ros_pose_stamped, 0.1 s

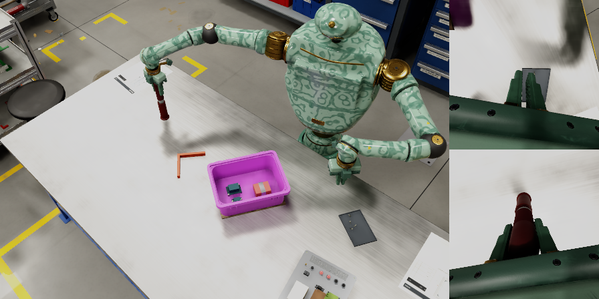R 295 -757 184, 0 0 -100, 26 97 0, 34. L 430 189 170, 0 0 -100, -50 87 0, 8. Base. Camera 1448 301 1521, -55 -34 -76, -47 88 -6
right_pose: {position: {x: 0.2949, y: -0.7568, z: 0.1841}, orientation: {x: -0.130, y: -0.992, z: 0.002, w: 0.001}}
right_gripper: {position: 0.0344}
left_pose: {position: {x: 0.4297, y: 0.1888, z: 0.1704}, orientation: {x: 0.260, y: -0.966, z: -0.001, w: 0.002}}
left_gripper: {position: 0.0081}
base: {forward: 0.0000, left: 0.0000, turn_left: 0.000}

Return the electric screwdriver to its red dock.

right_pose: {position: {x: 0.2951, y: -0.7570, z: 0.1848}, orientation: {x: -0.130, y: -0.991, z: 0.001, w: 0.001}}
right_gripper: {position: 0.0222}
left_pose: {position: {x: 0.4298, y: 0.1892, z: 0.1703}, orientation: {x: 0.260, y: -0.966, z: -0.001, w: 0.002}}
left_gripper: {position: 0.0091}
